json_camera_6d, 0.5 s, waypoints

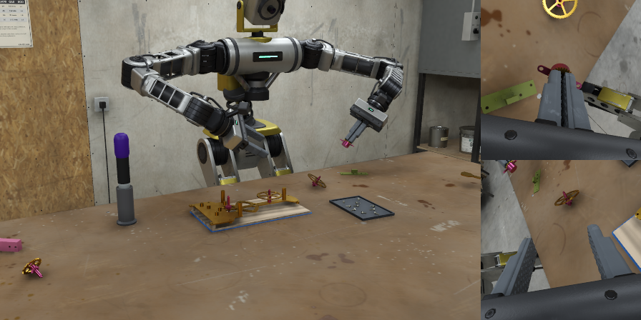R 56 -40 1348, 76 38 52, 14 69 -71, 56. L 343 -67 1555, -63 76 -13, -75 -56 37, 3. Base. Camera 450, -1 -97 -25
{"right": {"position": [0.056, -0.040, 1.348], "rotation": [0.630, -0.615, -0.474, 0.137, 0.689, -0.712], "gripper": 0.056}, "left": {"position": [0.343, -0.067, 1.555], "rotation": [-0.211, -0.325, -0.922, -0.746, -0.556, 0.367], "gripper": 0.003}, "base": [0.000, 0.000, 0.000]}

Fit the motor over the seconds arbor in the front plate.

{"right": {"position": [0.105, -0.081, 1.423], "rotation": [0.412, -0.500, -0.762, 0.268, 0.865, -0.424], "gripper": 0.056}, "left": {"position": [0.241, -0.088, 1.506], "rotation": [0.219, -0.365, -0.905, -0.456, -0.858, 0.236], "gripper": 0.000}, "base": [0.000, 0.000, 0.001]}
